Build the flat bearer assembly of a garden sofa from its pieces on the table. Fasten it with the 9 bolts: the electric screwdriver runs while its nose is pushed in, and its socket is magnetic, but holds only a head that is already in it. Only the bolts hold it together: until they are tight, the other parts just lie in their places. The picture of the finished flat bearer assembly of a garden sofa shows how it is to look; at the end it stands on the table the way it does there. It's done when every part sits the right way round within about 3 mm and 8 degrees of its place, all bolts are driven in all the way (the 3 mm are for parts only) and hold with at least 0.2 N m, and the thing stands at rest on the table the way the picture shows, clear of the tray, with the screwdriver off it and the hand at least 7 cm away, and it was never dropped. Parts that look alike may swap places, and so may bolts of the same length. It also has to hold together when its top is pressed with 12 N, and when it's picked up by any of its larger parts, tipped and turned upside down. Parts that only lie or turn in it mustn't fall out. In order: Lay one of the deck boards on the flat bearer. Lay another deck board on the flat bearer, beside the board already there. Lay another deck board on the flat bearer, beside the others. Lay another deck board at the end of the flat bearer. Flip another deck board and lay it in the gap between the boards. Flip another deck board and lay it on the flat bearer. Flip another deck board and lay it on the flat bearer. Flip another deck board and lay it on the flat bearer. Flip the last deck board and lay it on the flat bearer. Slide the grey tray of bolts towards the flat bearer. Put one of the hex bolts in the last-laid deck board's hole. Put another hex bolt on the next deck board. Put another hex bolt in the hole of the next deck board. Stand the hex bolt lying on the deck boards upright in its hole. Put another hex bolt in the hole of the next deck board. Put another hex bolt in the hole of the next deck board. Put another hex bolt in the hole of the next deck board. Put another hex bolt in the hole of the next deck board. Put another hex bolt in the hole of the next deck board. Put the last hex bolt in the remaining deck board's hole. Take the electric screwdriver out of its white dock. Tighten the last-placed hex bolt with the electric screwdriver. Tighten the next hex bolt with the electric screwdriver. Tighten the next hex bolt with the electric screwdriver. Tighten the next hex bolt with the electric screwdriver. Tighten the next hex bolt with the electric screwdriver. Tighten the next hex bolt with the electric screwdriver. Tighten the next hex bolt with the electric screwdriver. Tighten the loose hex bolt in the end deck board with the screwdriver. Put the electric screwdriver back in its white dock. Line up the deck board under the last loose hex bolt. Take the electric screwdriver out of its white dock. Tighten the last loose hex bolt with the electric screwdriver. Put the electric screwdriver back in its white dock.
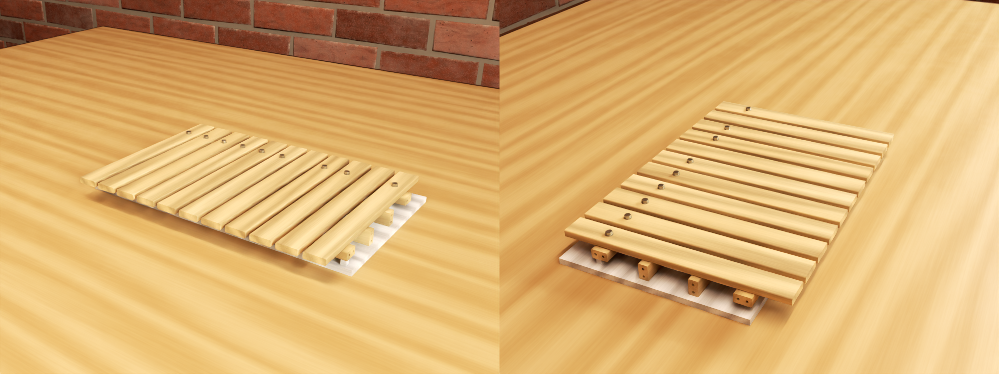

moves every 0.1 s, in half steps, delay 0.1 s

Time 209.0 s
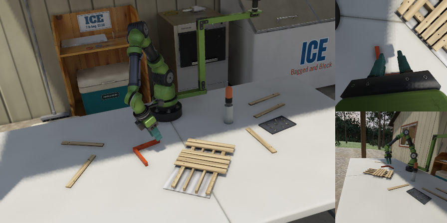C529 R469696546533593517547499412035e459592595

R430506495503576488500e490502503
R426506497501574488500e494502501
R428504495497574488500e494502501
R428504493497576488500
R427506491495574489500e490504499
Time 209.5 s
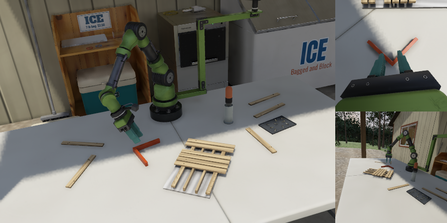C529 R448697544547587485470499405035e456593596

R422508492493574491500
R422508492491576491500e494504495
R420506494491576491500
R420508492489576493500
R418510492488576495500e497506492
